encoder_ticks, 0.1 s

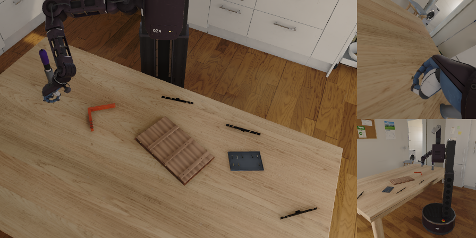R joints 42 87 -78 106 37 -69 118, 347 -506 71, 0 0 -100, 23 -97 0, 0, tips 14 34 90, 16 44 91, 5 38 53, -8 36 47, -18 35 43. Torso joints 679. Base. Camera 1317 6 1208, -62 5 -79, 1 100 6
2529,3035,1159,3252,2465,1258,3394,0,14,34,90,16,44,91,5,38,53,-8,36,47,-18,35,43,679,0,0,2048

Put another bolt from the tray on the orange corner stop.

2529,3034,1160,3252,2465,1257,3394,0,14,37,88,17,39,88,5,38,53,-8,36,47,-18,35,43,679,-3,-9,2048
